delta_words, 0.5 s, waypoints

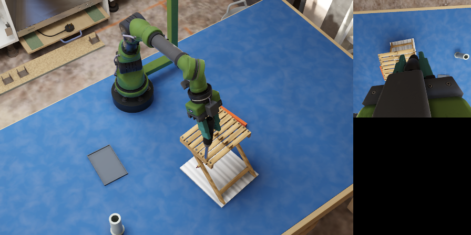R 106 1227 839, 26 92 -29, -73 -1 -68, 33. Camera 1605, 0 81 59, 100 0 0

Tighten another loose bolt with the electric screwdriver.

R down 5 close 32
